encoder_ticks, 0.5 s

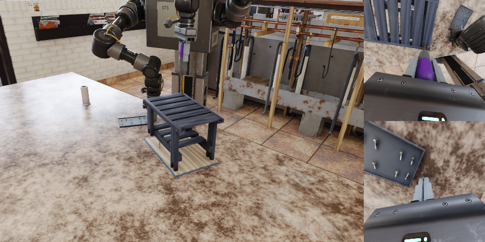R joints 73 0 -117 104 -68 -23 118, 342 -35 12, 0 -1 -100, -97 25 0, 2. L joints 124 23 -105 127 -69 22 -31, 416 141 363, 3 -2 -100, -71 -70 -1, 32. Torso joints 783. Base. Camera 1478 517 624, -85 -30 -44, -35 94 3
2879,2051,718,3233,1276,1789,3392,2,3457,2309,848,3492,1262,2296,1697,32,783,0,0,2048

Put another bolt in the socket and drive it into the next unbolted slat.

2902,2088,726,3295,1312,1763,3279,0,3450,2313,846,3494,1266,2286,1695,0,783,0,0,2048
